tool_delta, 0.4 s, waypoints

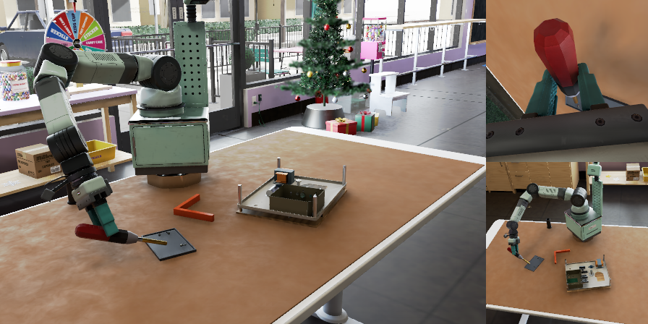R -326 485 1035, 40 87 -28, -58 48 66, 31. Camera 572, -1 30 95, 100 2 0

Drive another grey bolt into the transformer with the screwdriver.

R501503510510494496469
